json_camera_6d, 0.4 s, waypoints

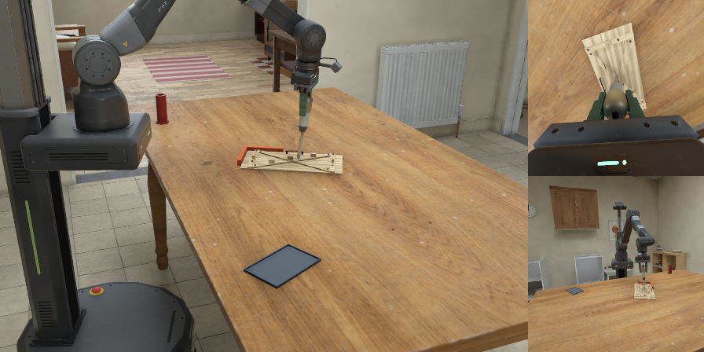R 123 -200 1702, -4 89 45, -32 41 -85, 34. Base. Camera 1420, 0 -92 -39
{"arm": {"position": [0.123, -0.200, 1.702], "rotation": [0.946, 0.174, -0.272, -0.321, 0.411, -0.853], "gripper": 0.034}, "base": [0.000, 0.000, 0.000]}

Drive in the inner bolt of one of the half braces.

{"arm": {"position": [0.115, -0.199, 1.708], "rotation": [0.948, 0.128, -0.293, -0.319, 0.401, -0.858], "gripper": 0.001}, "base": [0.000, 0.000, 0.000]}
